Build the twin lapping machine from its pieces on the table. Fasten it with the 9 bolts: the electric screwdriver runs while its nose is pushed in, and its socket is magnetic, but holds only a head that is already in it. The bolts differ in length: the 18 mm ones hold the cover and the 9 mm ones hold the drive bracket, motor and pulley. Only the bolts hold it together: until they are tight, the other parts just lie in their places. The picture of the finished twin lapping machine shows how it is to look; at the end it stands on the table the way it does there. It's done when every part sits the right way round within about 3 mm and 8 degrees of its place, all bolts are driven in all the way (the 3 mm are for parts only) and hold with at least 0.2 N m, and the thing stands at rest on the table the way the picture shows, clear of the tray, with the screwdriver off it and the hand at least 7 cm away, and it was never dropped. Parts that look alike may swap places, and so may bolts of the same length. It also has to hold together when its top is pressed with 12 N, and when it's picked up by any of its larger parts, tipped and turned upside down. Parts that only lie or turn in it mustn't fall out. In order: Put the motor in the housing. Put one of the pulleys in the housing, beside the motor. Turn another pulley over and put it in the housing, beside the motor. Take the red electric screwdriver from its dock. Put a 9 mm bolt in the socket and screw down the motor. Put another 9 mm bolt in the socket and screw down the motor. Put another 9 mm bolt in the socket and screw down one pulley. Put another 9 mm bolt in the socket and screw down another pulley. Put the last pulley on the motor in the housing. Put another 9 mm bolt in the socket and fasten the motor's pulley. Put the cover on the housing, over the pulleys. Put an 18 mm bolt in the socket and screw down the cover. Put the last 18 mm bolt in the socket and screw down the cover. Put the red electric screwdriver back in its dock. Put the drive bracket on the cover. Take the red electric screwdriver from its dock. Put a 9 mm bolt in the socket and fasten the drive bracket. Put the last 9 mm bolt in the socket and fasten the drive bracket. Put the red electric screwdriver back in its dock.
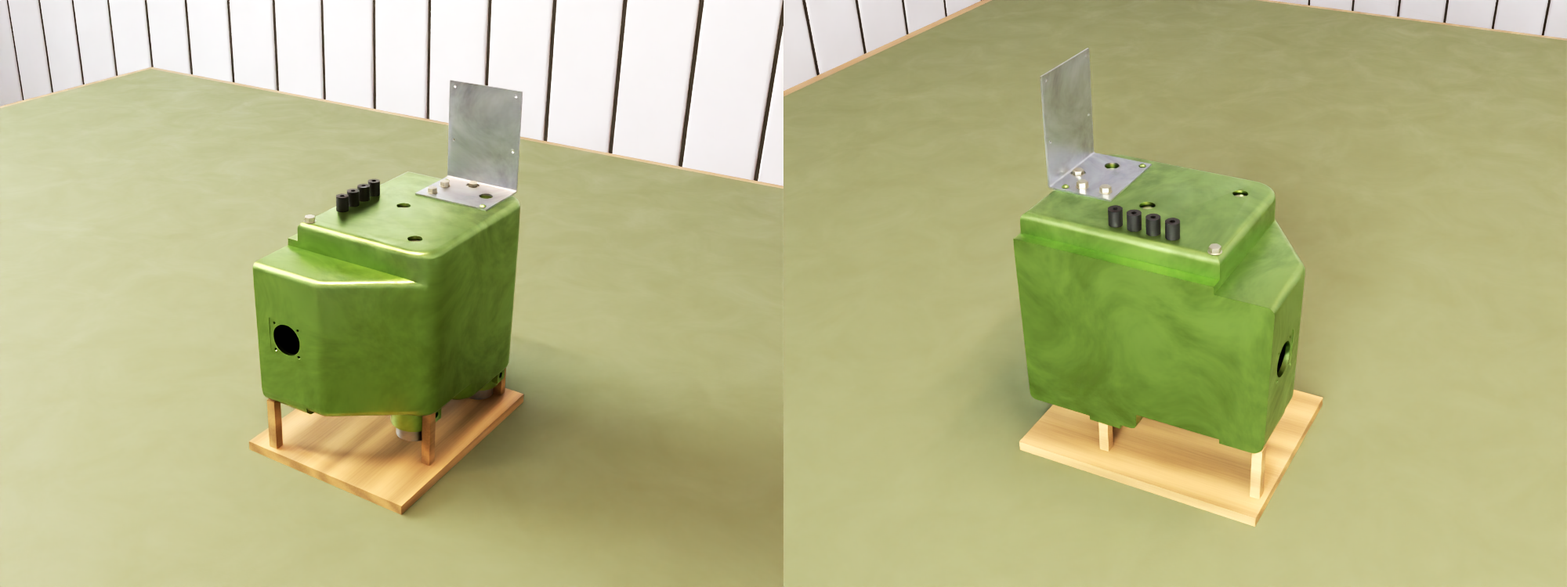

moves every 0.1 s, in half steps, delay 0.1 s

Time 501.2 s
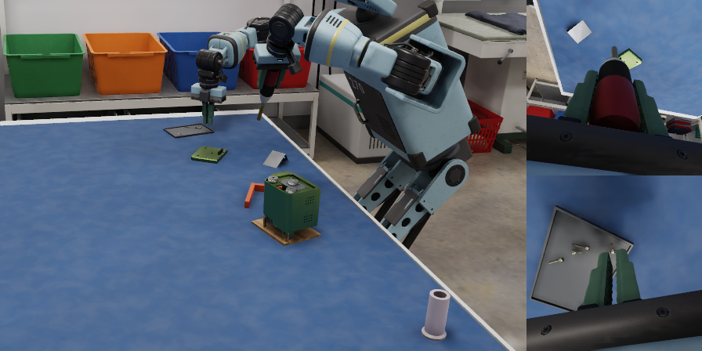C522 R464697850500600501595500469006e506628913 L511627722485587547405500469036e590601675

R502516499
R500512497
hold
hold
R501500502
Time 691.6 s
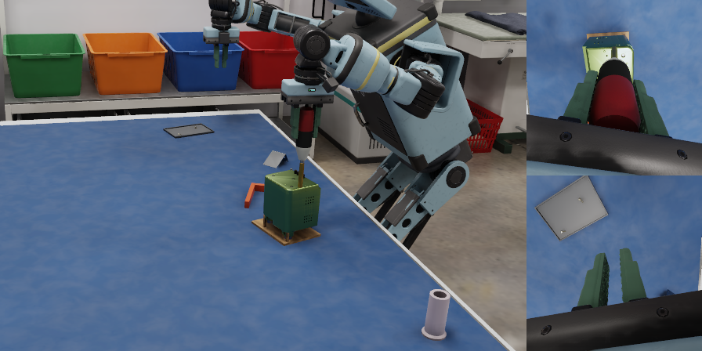C522 R473646848500600501596500530014e506614913 L531637650499600498405499470036e599613671

L500494500e501490502
L501480502500500500500
L504472499e502476503
L511466495500496500500e507470503
Re500502500 L523468484500492500500
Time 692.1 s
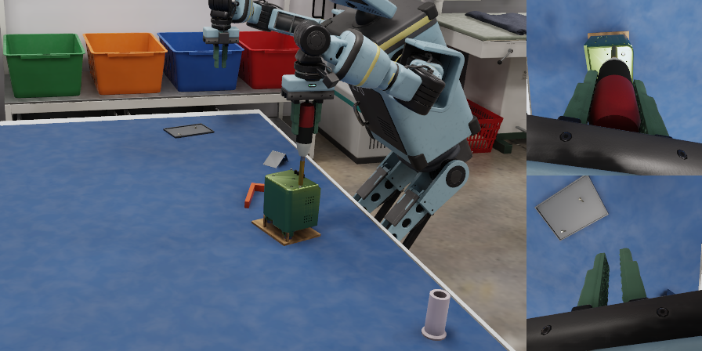C522 R473647848500600501596500530014e506614913 L532634649500600499405499470036e599610671

L537478469500490500500e526482498
L556496455500484500500
L567500446500480503500
L574510439500480500500
L575514433502480499500
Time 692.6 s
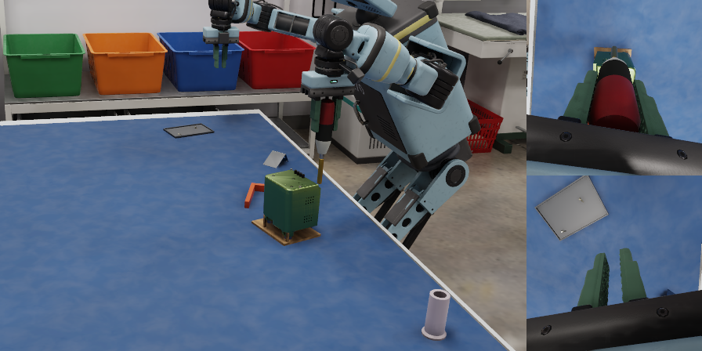C522 R473646848500600501596500530014e506614913 L544630640499600498409498458036e607607670

L576514431500478500500
L577512432500478500500
L578508434500478500500
L576508435499478498500
L573510437499478498500
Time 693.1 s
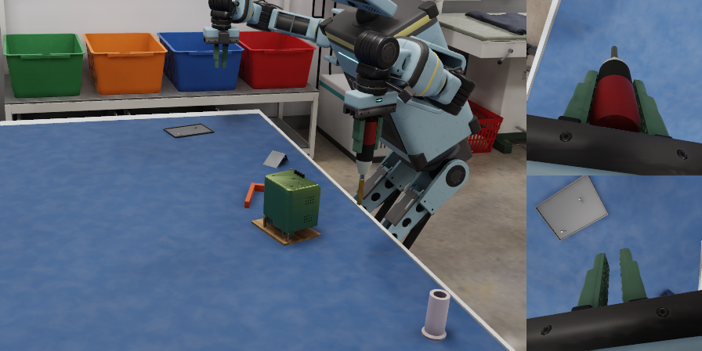C522 R473646848500600501596500530014e506614913 L565634621499600499420499440036e617610669

L570510440500478500500
L563508447500482500500
L550506459499486498500
L533504474499490498500
L517502486499494498500
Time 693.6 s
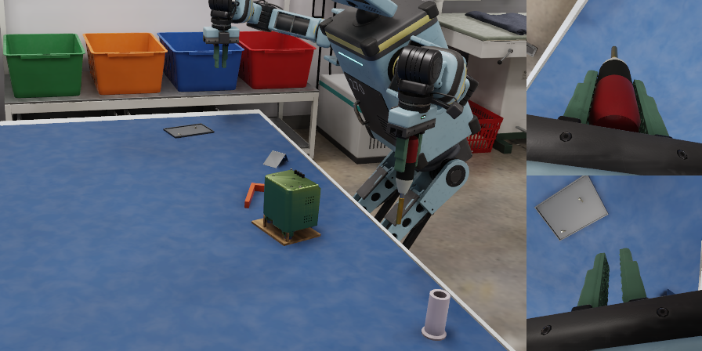C522 R473646848500600501596500530014e506614913 L583637605500600500432500426036e617609669

L505500494
hold
hold
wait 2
B500501500
B500505500
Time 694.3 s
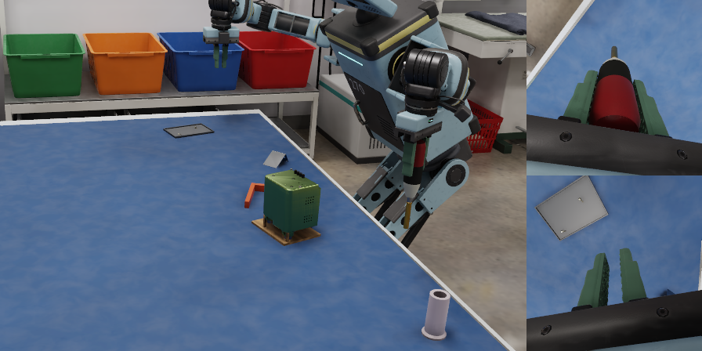C522 R473646848500600501596500530014e506614913 L585638603500600499434500425036e616608669

B500511499
B500516498
B500521498
B500525498
B500529498
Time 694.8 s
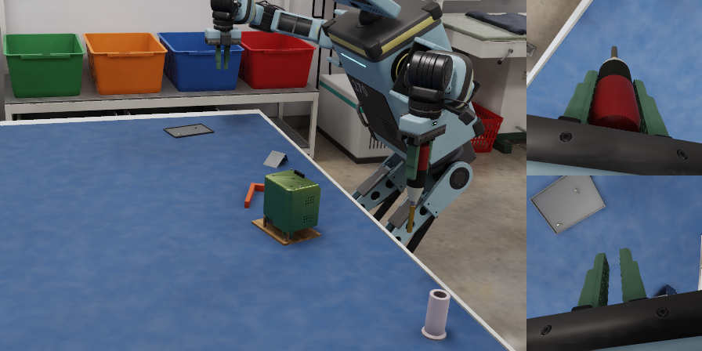C522 R475646842500600501596500529014e509614907 L586637597500600499434500425036e617608663

B501532498
B501534497
L500498500 B500535497
B500535497
B500535497
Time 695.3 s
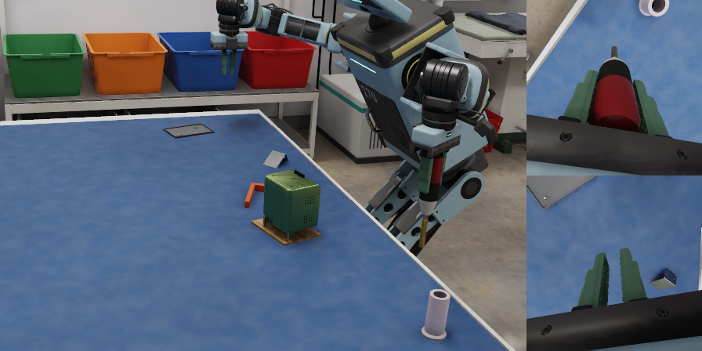C522 R481646826500600501596500528014e515614891 L590638580500600500433500426036e621608646

B500533497
B500531498
B501528498
B501524498
B500519498
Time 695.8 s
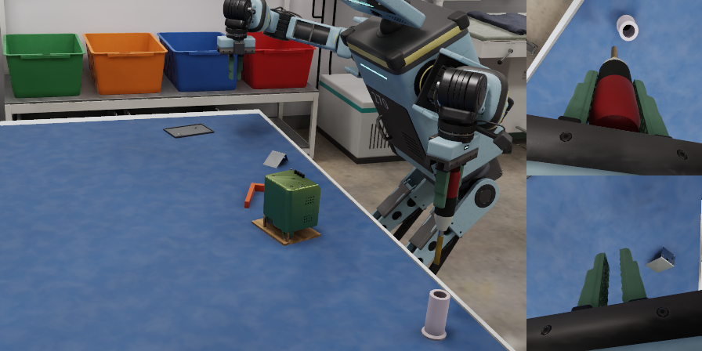C522 R487646811500600501596500527014e521614875 L593638563500600500432500426036e625608629

B500514499
B500509500
hold
hold
hold
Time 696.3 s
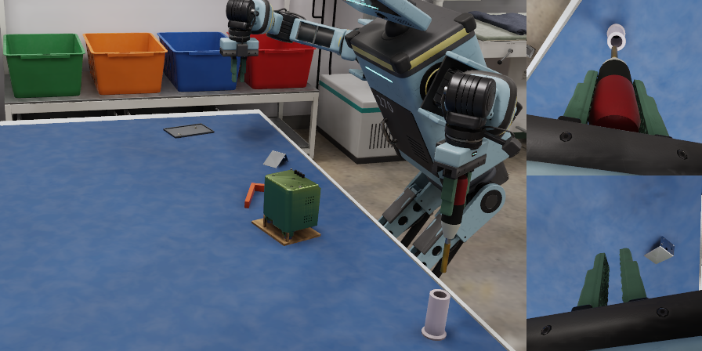C522 R489646804500600502596500527014e524614869 L594638557500600500432500427036e627608622

hold
hold
hold
hold
hold
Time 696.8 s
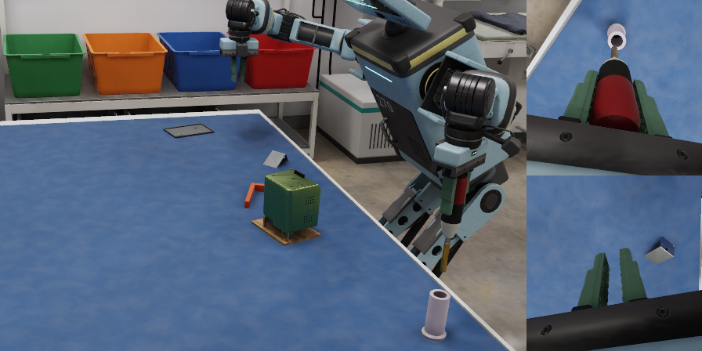C522 R488646805500600501596500527014e524614869 L594637557500600499432500427036e627608622

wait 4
L500500500
L500504500
L502510499
L500512497
L500514497
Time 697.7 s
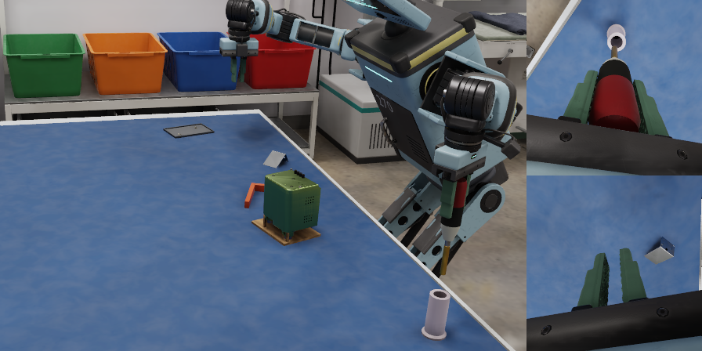C522 R488646805500600501596500527014e524614869 L595639557500600499432500426036e627609622

L499512498
L500506500
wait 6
L498498501
hold
hold
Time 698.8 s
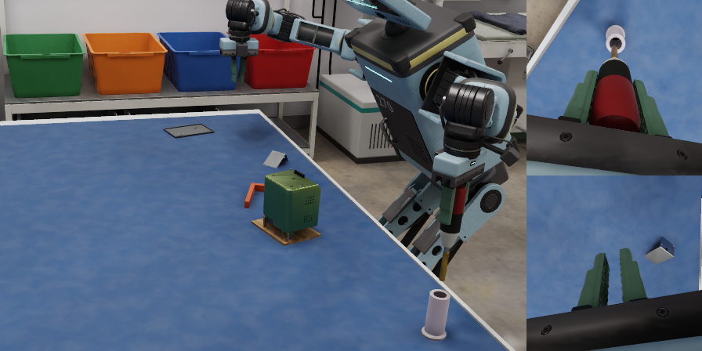C522 R488646805500600501596500527014e524614869 L594642556500600500432500427036e628610622

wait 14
L500500500
L502504499
L500508497
L500514497
L499520498
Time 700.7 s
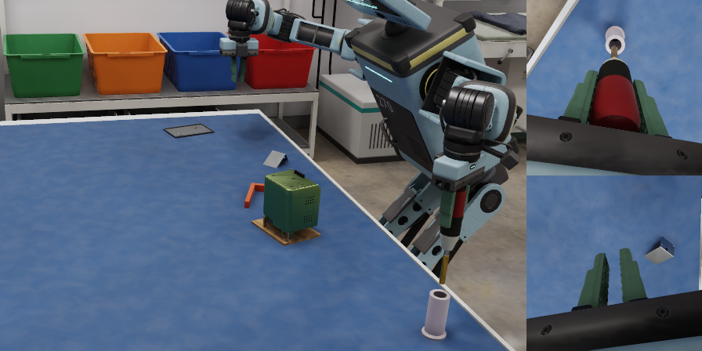C522 R489646805500600501596500527014e524614869 L594644556500600500432500426036e628611622

L500524500
L500524500
L500526500
L500528500
L501532502
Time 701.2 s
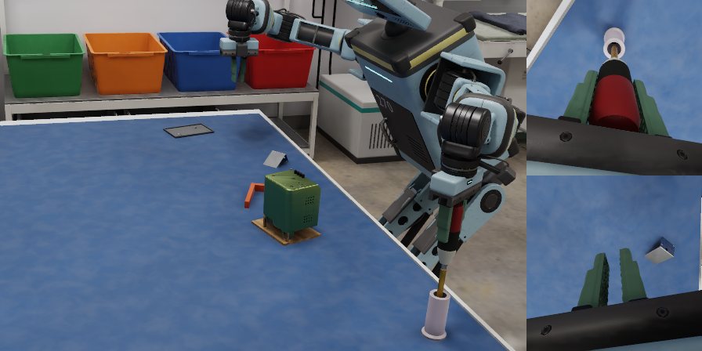C522 R488646805500600501596500527014e524614869 L594652556500600499432500427036e630614621

L501538502
L501544502
L501544502
L503538500
L500530500
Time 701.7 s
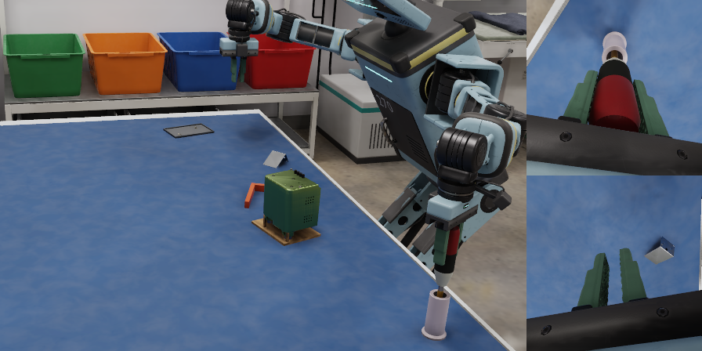C522 R488646805500600501596500527014e524614869 L594664556500600500432500427036e634618621

L500520500
L500510500
hold
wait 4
L500500500
L500502500
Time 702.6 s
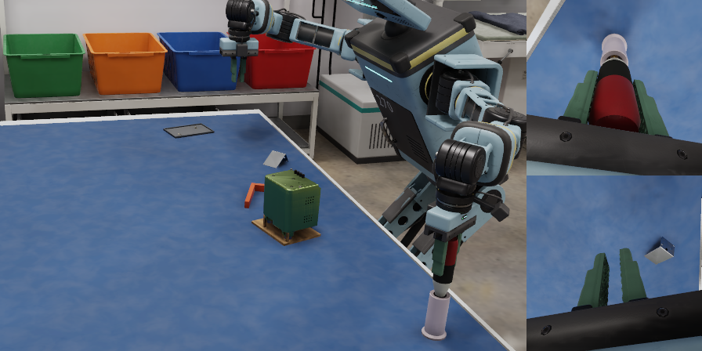C522 R488646805500600501596500527014e524614869 L594668556500600500432500427036e634620621

L501506502
L500506503
L498506501
L500508500
L500508500
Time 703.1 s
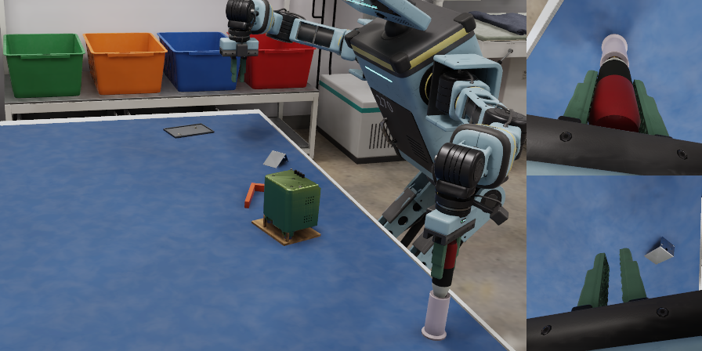C522 R489646805500600501596500527014e524614869 L594670556500600499432500426036e635620621

L500498500
hold
hold
hold
hold
hold
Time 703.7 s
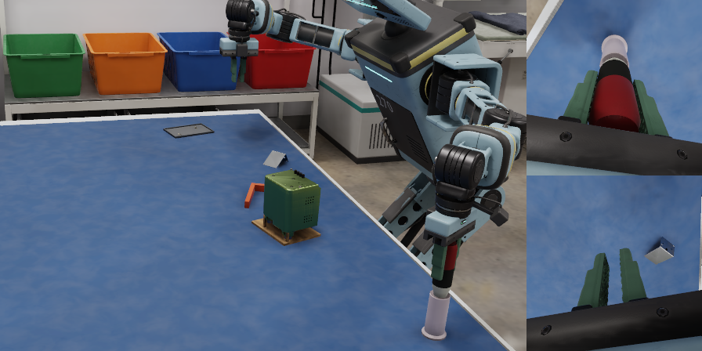C522 R489646805500600501596500527014e524614869 L594670556500600500432500427036e635620621

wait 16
L498500501500500500519
hold
hold
hold
L502498499
L503492500
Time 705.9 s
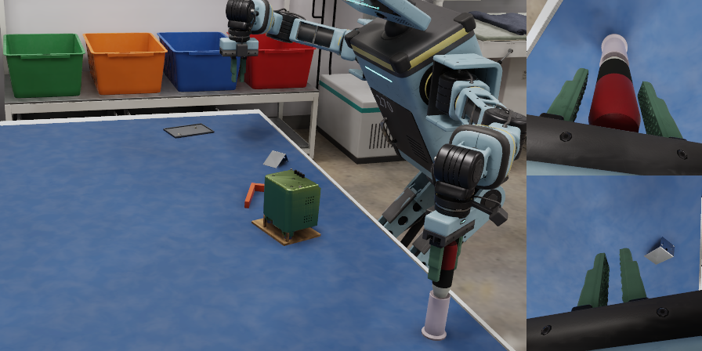C522 R488646805500600501596500527014e524614869 L594670556500600500432500427055e634620621

L501480502
L500468500
L499458498
L500452500
L498448501
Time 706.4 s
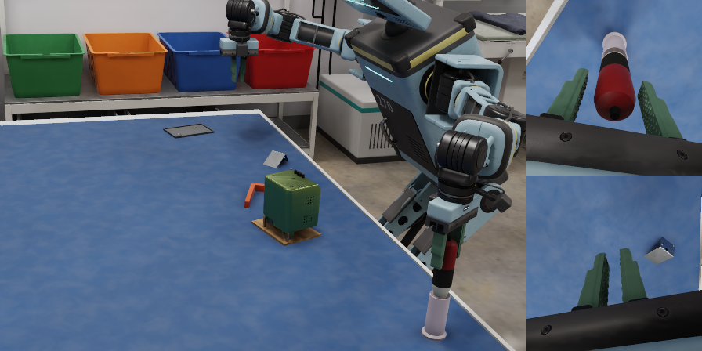C522 R488646805500600501596500527014e524614869 L594662556500600499432500426055e634619621

L498448501
L495452511502502499500
L490460527503506498500
L481470548505510496500
L473482571509514496500
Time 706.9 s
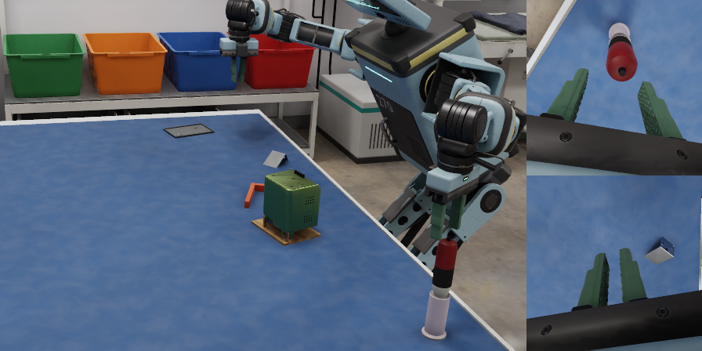C522 R488646805500600501596500527014e524614869 L593649560501600501430502429055e632615621

L466490589511518495500
L460494598513520493500
L458496602515520494500e513494501
Re500500500 L460500602516520496500
L463502606516522496500e506486501
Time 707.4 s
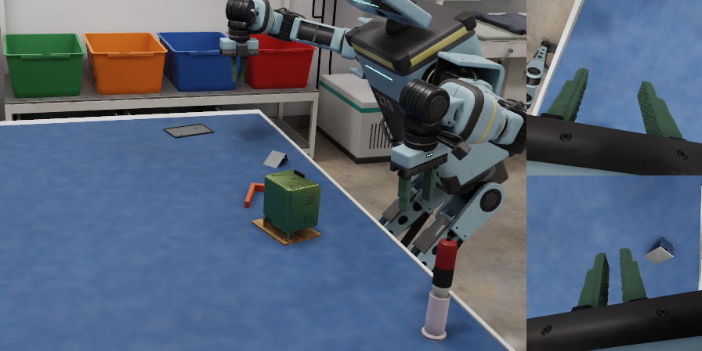C522 R488646805500600501596500527014e524613869 L583646585508599510419512443055e638616621

Re499506498 L463502606516522496500
L458498606518520497500e488486501
Re497508500 L460504605516520496500
L459502604516520498503e476488500
Re497506500 L458506602518520497500
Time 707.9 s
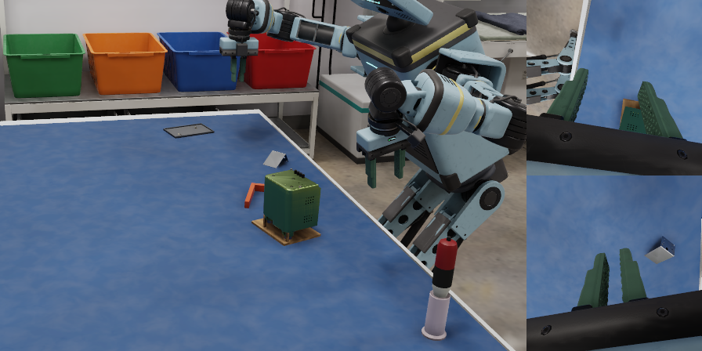C522 R489647805500600502596499527014e524613869 L572647614516596522410523463055e637614621

L455500602519520499500e462482502
Re497510500 L458506602518518497500
L455498602517518500500e456478504
Re497508500 L456506603519520499500
L452496604518518502500e444480508
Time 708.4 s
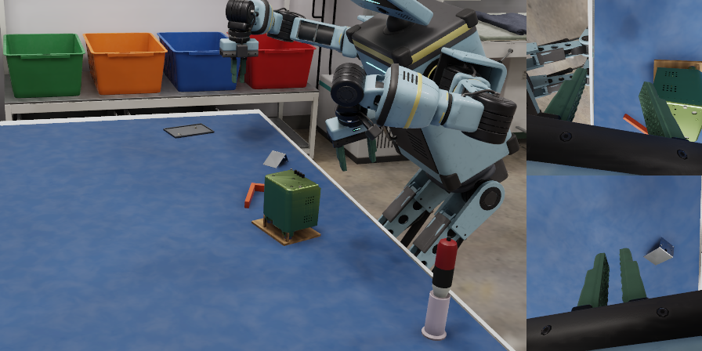C522 R488646805500600501596500527014e524614869 L561647642522592533405528484058e626612622

Re497510500 L456502603519518499500
L456492603520518503500e439482514
Re497510500 L459502601518518502500
L455492602518518504500e435484522
L459500604520516500500
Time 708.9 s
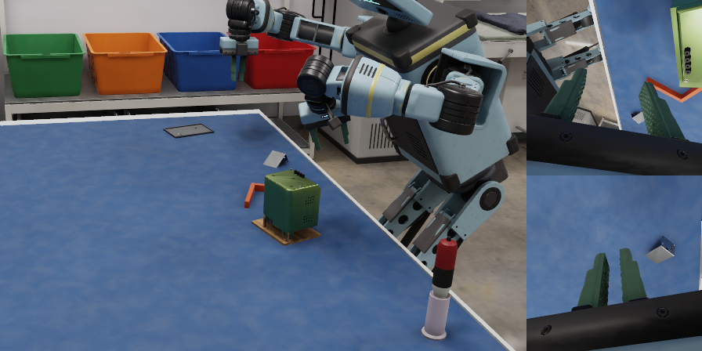C522 R489647805500600501596500527014e524613869 L549648671529586543405529507058e609609625

L456492603520516503506
L459506601520516503500e430504533
L460508598520516503500
L460514595520516503500
L461526592521516505500e435522540
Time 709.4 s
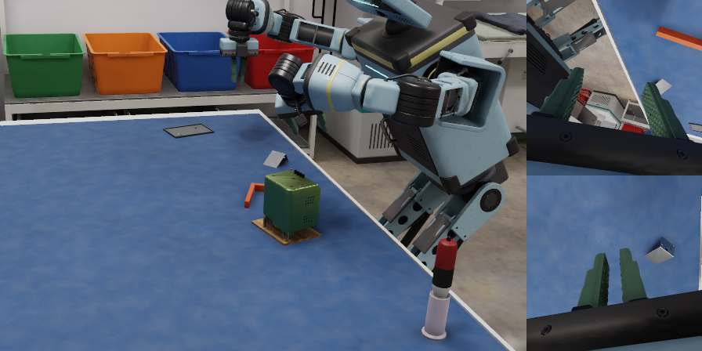C522 R489646805500600501596500527014e524615869 L538648699535578552407524527064e589609634

Re500498500 L463542589521514505500
L465550585521514505500
L465554582520514508500
L467564578519512506500
L464560580521512505500
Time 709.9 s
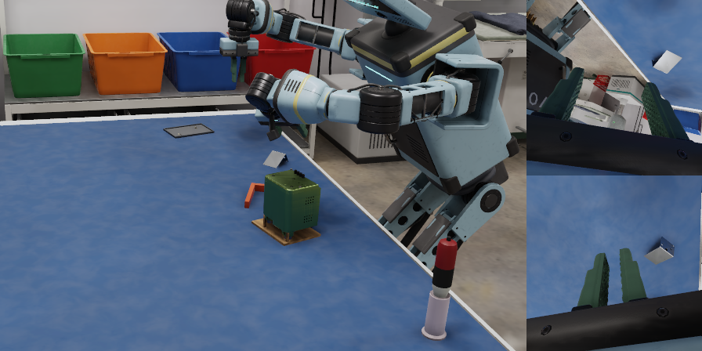C522 R489646805500600501596500527014e524614869 L528660723540568561411513544064e572618646

L466556579521512505500
L470548571517510507500
L475538555514508505500
L486526535510504503500
L492514520504502502500
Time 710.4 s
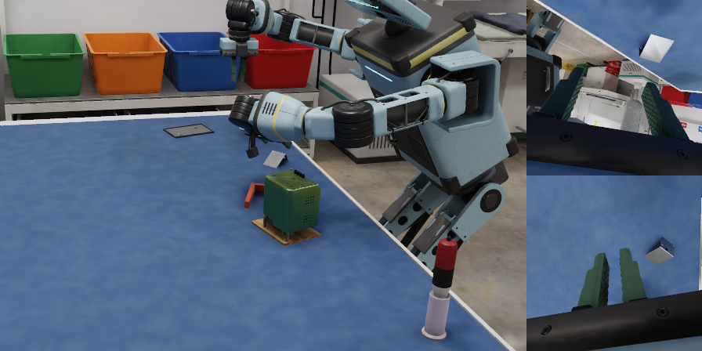C522 R488646805500600501596500527014e524614869 L520673741544559567416502554064e560632662

hold
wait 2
L500500500
hold
B500497500
B500490500
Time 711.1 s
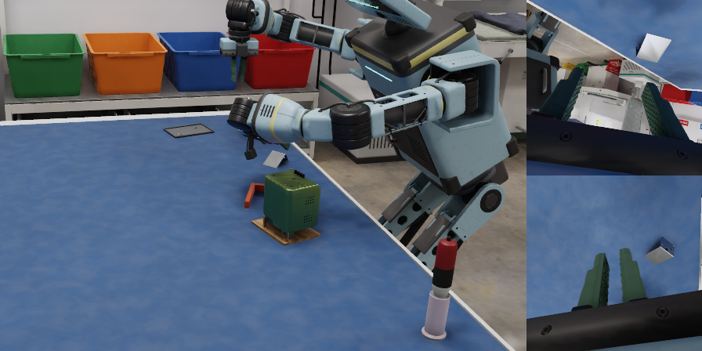C522 R488646805500600501596500527014e524614869 L520675743544559568416501554064e559633665

B500482500
L498500504500500500500 B500476500
L500500503 B500472500
B500469500
B500469500
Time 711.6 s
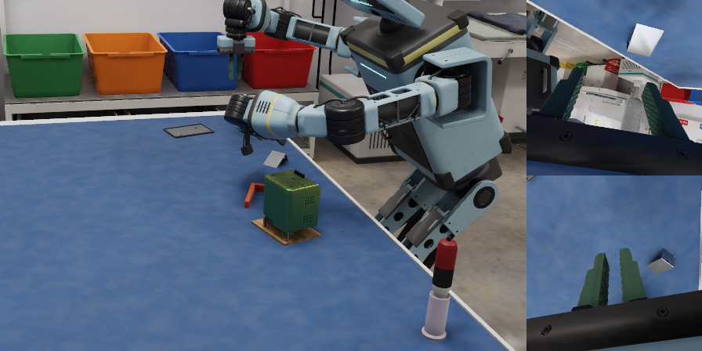C522 R485646815500600501596500527014e521614879 L517675753544559568416500554064e556633674

B500472500
B500477500
B500484500
B500491500
hold
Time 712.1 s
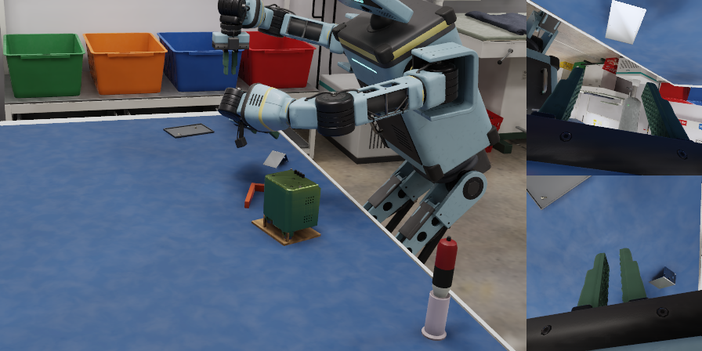C522 R481646829500600501596500527014e517614892 L512675767544559568416501554064e552633688

hold
hold
hold
hold
hold
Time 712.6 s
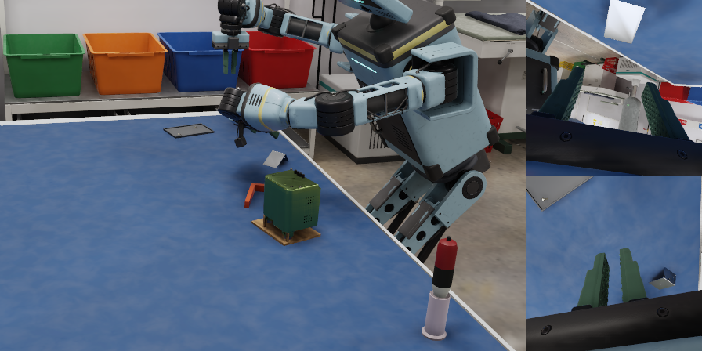C522 R481646829500600501596500527014e516614893 L512675767544559568416500554064e552633688

hold
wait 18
L501504502
L501512504
L502526506502500499500
L503540508
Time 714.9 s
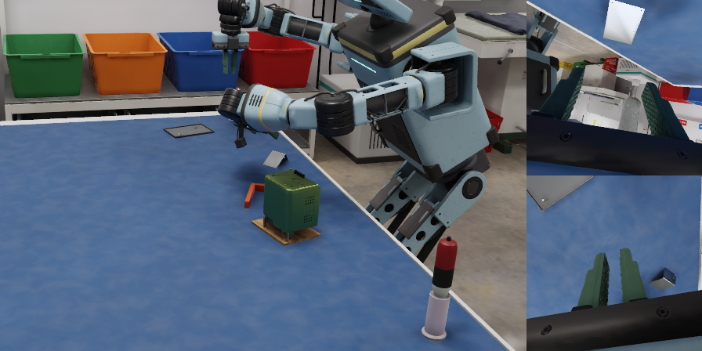C522 R481646829500600501596500527014e516614893 L512676767544559568416500554064e552634689

L505552511502500499500
L508558511
L512560516502502499500
L515556524
L517548530502500499500
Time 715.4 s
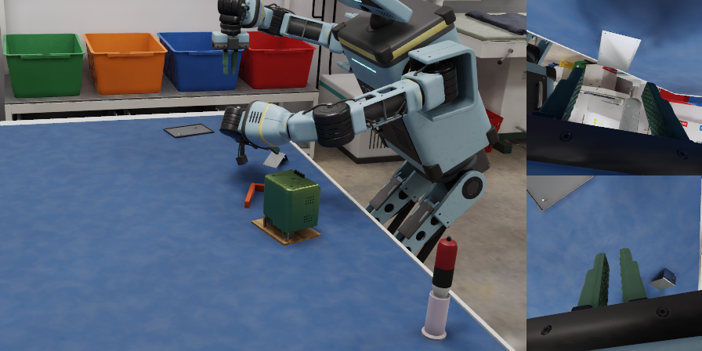C522 R481646829500600501596500527014e516614893 L514690770545557568416500555064e552642692

L518538532
L518528532
L517520527
L514516519e500504503
L509510513
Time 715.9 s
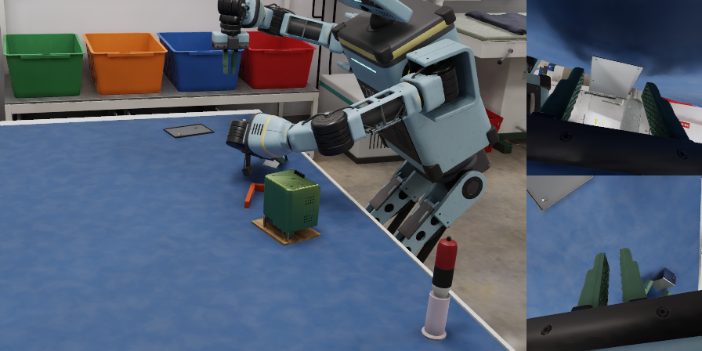C522 R481646829500600501596500527014e516614893 L519699779546556569416500555064e553649696

L505506506
hold
L501502502
L500502500500500500460
L500502500500500500460
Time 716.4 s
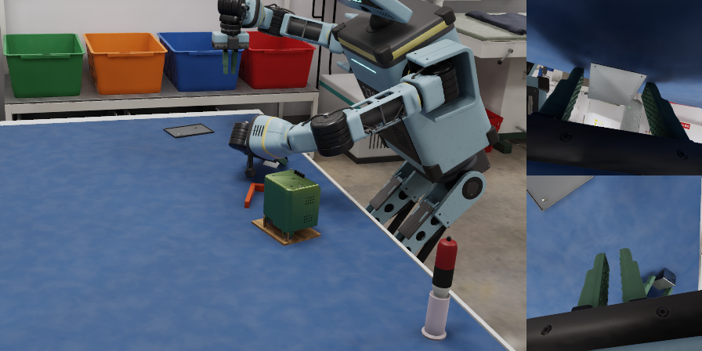C522 R481646829500600501596500527014e516614893 L521701781546556569416500555064e553649696

L500500500500500500460
L500500500501500502460
L500500500501500502490
L500500500500500500490
L500500500500500500490
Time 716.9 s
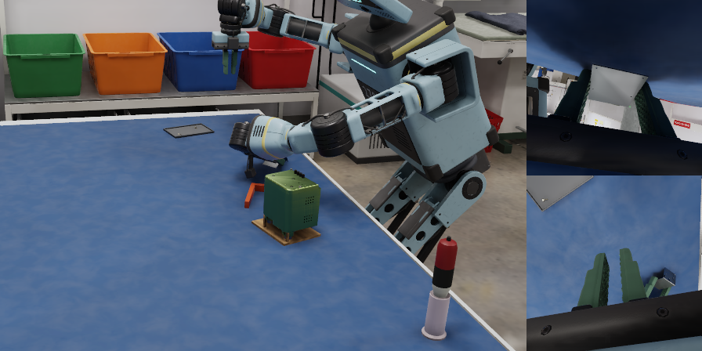C522 R481646829500600501596500527014e516614893 L521701781545556569416500555047e553649696

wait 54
L500498500
L500492500
L500482500
L499470498499498498500
L498460494496494495500
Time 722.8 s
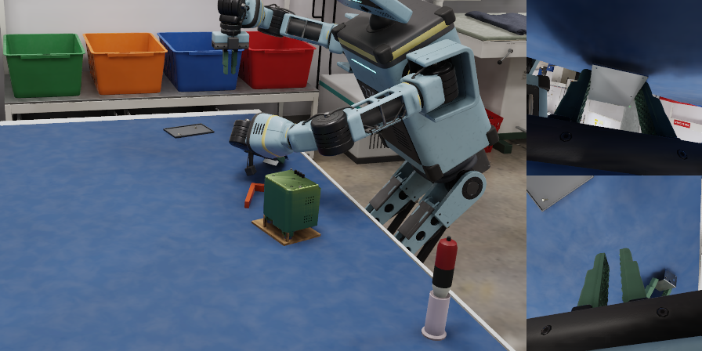C522 R481646829500600501596500527014e516614893 L521699781545556569416500555047e553648695

L501448487491488491500
L502440479488480487500
L503436470484470477500e514446451
L501434464480460472500
L501430460479458471500
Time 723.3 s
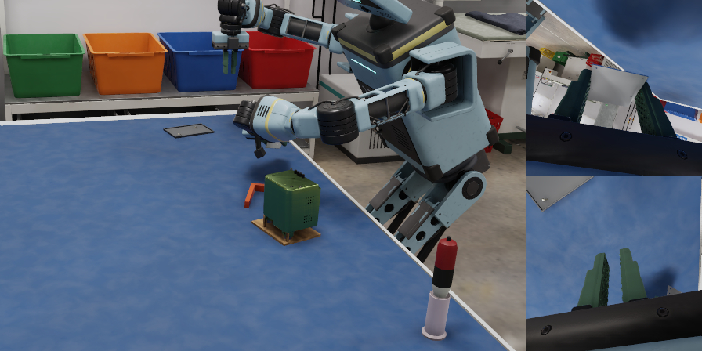C522 R481646829500600501596500527014e516614893 L521683775539559571408518536047e554638686

L502428459481456470500
L502426462482454468500
L501426464482454468500
L500428463485454469500e533432464
L501430460487454468500
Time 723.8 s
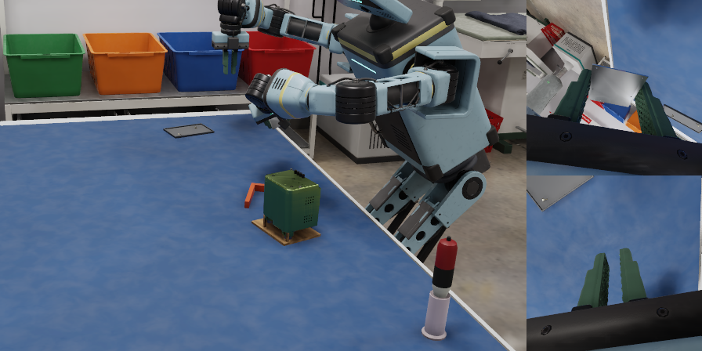C522 R481646829500600501596500527014e516614893 L521663764525563574412547489047e562621672

L502432459489454468500
L503434456491454467500
L503444449493454466500
L503456443495454466500e555460467
L505472435498452467500
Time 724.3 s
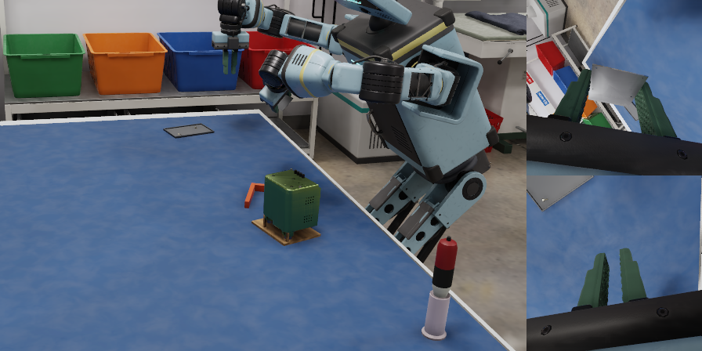C522 R481646829500600501596500527014e516615893 L522646752511564576445567451047e575606663

L505482428498452467500
L507496421500454466500
L505496418503454466500
L505498418504454465500
L508500418505456466500
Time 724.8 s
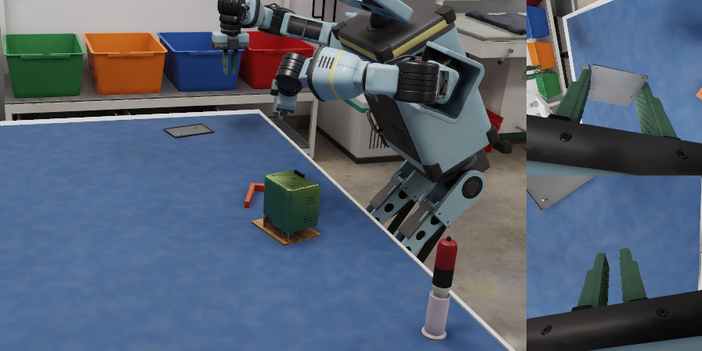C522 R481646829500600501596500527014e516614893 L523642730496562578496578438047e592602653

L509500417507456465500e562502480
L508500415510454466500
L506500417510456466500
L510500419513456466500
L509500420515456467500e551526488
